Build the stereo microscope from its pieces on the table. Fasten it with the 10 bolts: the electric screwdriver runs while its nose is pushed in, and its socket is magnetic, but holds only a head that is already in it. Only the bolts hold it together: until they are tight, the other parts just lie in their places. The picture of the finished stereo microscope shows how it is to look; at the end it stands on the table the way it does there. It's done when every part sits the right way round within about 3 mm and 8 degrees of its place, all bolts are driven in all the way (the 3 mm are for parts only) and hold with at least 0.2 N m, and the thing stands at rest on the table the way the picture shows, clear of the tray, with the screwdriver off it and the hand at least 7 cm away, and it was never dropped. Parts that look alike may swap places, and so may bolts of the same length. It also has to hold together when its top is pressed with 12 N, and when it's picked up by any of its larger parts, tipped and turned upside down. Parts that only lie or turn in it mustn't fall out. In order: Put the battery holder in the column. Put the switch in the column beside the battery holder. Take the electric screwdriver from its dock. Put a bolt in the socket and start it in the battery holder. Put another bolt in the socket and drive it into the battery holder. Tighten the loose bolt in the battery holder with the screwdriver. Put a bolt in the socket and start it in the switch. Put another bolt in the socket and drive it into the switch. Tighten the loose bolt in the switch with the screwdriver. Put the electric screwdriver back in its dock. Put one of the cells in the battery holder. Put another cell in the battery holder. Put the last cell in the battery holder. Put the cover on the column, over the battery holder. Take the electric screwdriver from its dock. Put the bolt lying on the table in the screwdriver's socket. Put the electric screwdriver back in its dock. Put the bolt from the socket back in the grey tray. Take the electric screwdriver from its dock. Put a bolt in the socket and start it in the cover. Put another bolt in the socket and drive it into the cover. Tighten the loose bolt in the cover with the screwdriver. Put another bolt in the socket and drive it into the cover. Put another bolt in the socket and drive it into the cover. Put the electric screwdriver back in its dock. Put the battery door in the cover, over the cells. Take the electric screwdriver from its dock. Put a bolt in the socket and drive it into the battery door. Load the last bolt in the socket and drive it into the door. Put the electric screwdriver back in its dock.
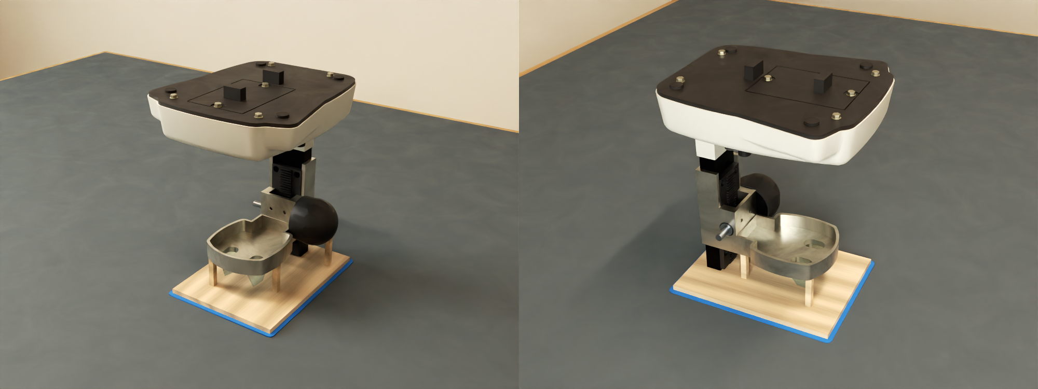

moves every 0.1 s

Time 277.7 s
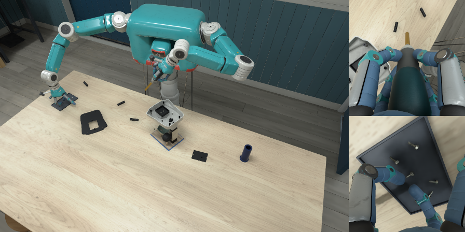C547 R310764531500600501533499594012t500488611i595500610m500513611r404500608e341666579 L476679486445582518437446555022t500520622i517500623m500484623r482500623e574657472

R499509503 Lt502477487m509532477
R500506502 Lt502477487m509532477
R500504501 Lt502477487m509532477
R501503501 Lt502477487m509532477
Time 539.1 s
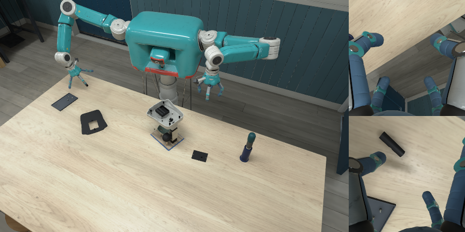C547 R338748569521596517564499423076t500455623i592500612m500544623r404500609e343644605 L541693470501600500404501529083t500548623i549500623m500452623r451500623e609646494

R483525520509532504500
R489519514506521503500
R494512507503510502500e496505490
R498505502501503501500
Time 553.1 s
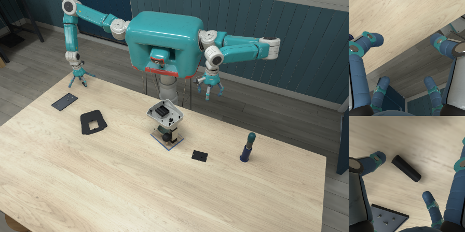C547 R334760577500600500564500423076t500455623i592500612m500544623r404500608e345643610 L541693470501600500404501529083t500548623i549500623m500452623r451500623e609646494

R515497487
R513499490
R508502494
R503504498
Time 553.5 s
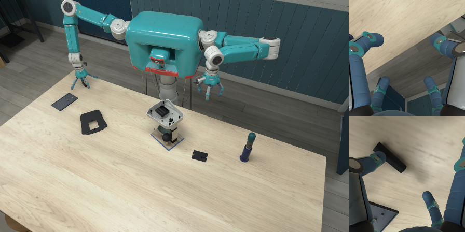C547 R339760572500600500564500424076t500455623i592500612m500544623r404500608e344644608 L541693470501600500404501529083t500548623i549500623m500452623r451500623e609646494

R501504500
R500502500
R499501499
R497500499
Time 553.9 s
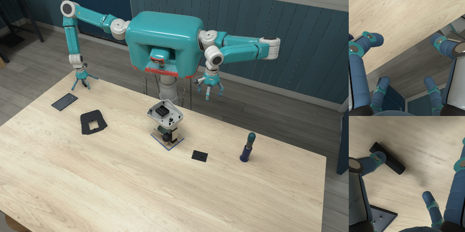C547 R340761571500600500564500424076t500455623i592500612m500544623r404500608e344645607 L541693470501600500404501529083t500548623i549500623m500452623r451500623e609646494

R496500498
R495500497
hold
R499499499
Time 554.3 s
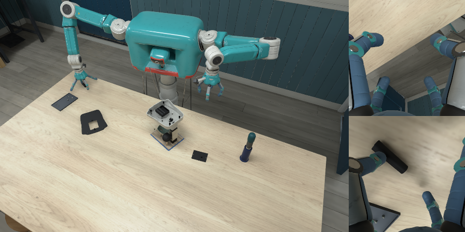C547 R338762570500600500564500424076t500455623i592500612m500544623r404500608e343645606 L541693470501600500404501529083t500548623i549500623m500452623r451500623e609646494

hold
Rt500500501
R501498500
R501496500
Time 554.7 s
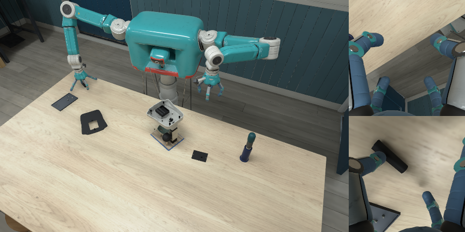C547 R338761570500600500564500424076t500455623i592500612m500544623r404500608e343645606 L541693470501600500404501529083t500548623i549500623m500452623r451500623e609646494

R500493500t500501500
R500490501
R497491506
R492495513
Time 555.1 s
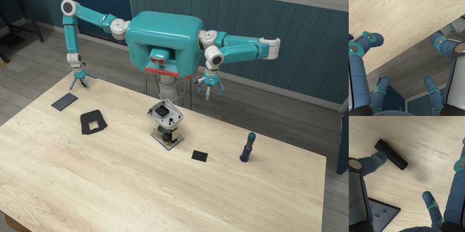C547 R337759571500600500564500423076t500456624i592500612m500544623r404500608e345643608 L541693470501600500404501529083t500548623i549500623m500452623r451500623e609646494

R490498517
R490500516
R493500511
hold
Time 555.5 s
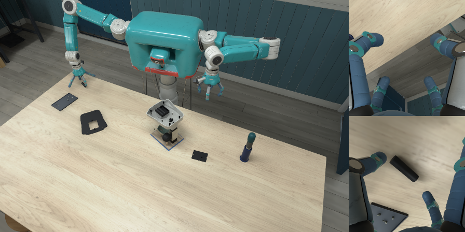C547 R334759577500600500564500423075t500456623i592500612m500544623r404500608e346642611 L541693470501600500404501529083t500548623i549500623m500452623r451500623e609646494

hold
hold
hold
hold
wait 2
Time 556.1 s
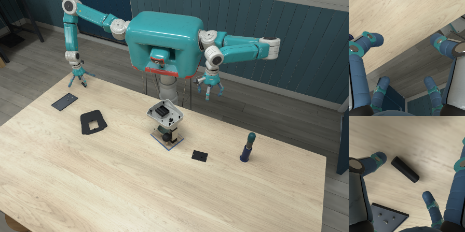C547 R333759577500600500564500423075t500456623i592500612m500544623r404500608e346642611 L541693470501600500404501529083t500548623i549500623m500452623r451500623e609646494

hold
hold
hold
hold
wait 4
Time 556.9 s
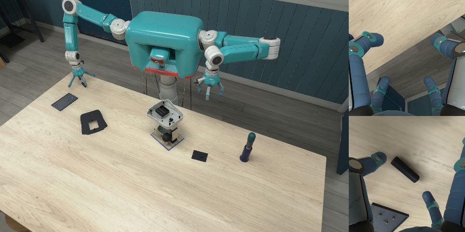C547 R333759577500600500564500424075t500456623i592500612m500544623r404500608e346642611 L541693470501600500404501529083t500548623i549500623m500452623r451500623e609646494

hold
hold
hold
hold
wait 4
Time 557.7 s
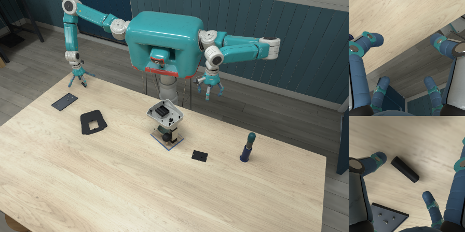C547 R333759577500600500564500424075t500456623i592500612m500544623r404500608e346642611 L541693470501600500404501529083t500548623i549500623m500452623r451500623e609646494

hold
hold
hold
hold
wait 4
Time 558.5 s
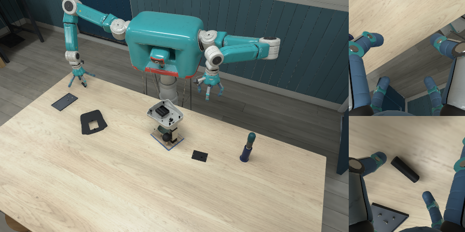C547 R333759577500600500564500424075t500456623i592500612m500544623r404500608e346642611 L541693470501600500404501529083t500548623i549500623m500452623r451500623e609646494

hold
hold
hold
hold
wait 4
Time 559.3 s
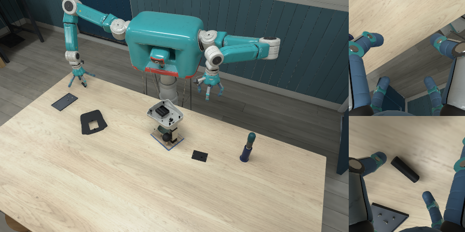C547 R333759577500600500564500424075t500456623i592500612m500544623r404500608e346642611 L541693470501600500404501529083t500548623i549500623m500452623r451500623e609646494

hold
hold
hold
hold
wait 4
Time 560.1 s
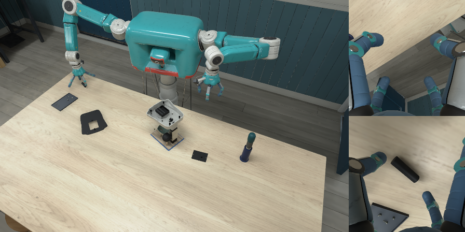C547 R333759577500600500564500424075t500456623i592500612m500544623r404500608e346642611 L541693470501600500404501529083t500548623i549500623m500452623r451500623e609646494

hold
hold
hold
hold
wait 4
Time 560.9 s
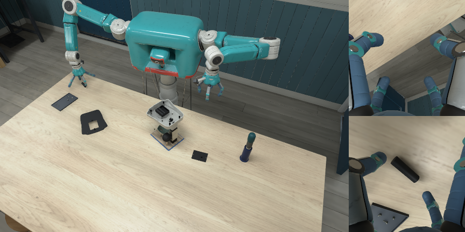C547 R333759577500600500564500424075t500456623i592500612m500544623r404500608e346642611 L541693470501600500404501529083t500548623i549500623m500452623r451500623e609646494

hold
hold
hold
hold
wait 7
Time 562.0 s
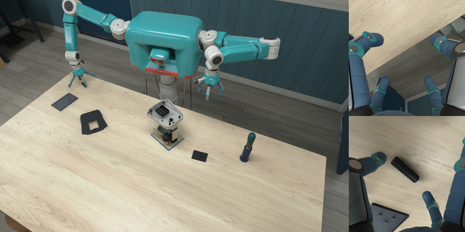C547 R333759577500600500564500424075t500456623i592500612m500544623r404500608e346642611 L541693470501600500404501529083t500548623i549500623m500452623r451500623e609646494

hold
hold
hold
hold
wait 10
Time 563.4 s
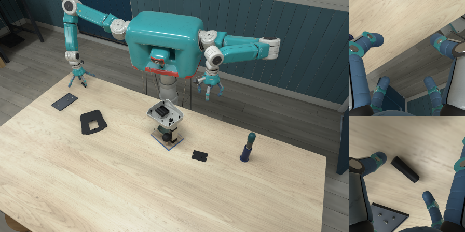C547 R333759577500600500564500424075t500456623i592500612m500544623r404500608e346642611 L541693470501600500404501529083t500548623i549500623m500452623r451500623e609646494

hold
hold
hold
hold
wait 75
